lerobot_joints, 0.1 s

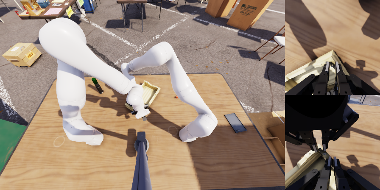R joints 41 57 -7 75 -19 85 -28, 267 43 840, -68 -12 -72, -18 98 0, 5. L joints 48 27 -27 125 40 29 50, 224 3 852, 14 -7 -99, -39 91 -12, 14. Camera -90 -2 1573, 54 -2 -84, -3 -100 0
{"right_j1.pos": 41.0, "right_j2.pos": 57.4, "right_j3.pos": -6.8, "right_j4.pos": 75.2, "right_j5.pos": -18.6, "right_j6.pos": 84.7, "right_j7.pos": -28.3, "right_grip.pos": 6, "left_j1.pos": 48.1, "left_j2.pos": 27.1, "left_j3.pos": -26.7, "left_j4.pos": 125.3, "left_j5.pos": 39.6, "left_j6.pos": 29.5, "left_j7.pos": 50.2, "left_grip.pos": 16}

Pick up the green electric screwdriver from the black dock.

{"right_j1.pos": 41.0, "right_j2.pos": 57.8, "right_j3.pos": -6.8, "right_j4.pos": 75.6, "right_j5.pos": -18.6, "right_j6.pos": 84.1, "right_j7.pos": -28.1, "right_grip.pos": 9, "left_j1.pos": 47.0, "left_j2.pos": 26.2, "left_j3.pos": -28.1, "left_j4.pos": 124.6, "left_j5.pos": 38.0, "left_j6.pos": 31.0, "left_j7.pos": 51.7, "left_grip.pos": 17}
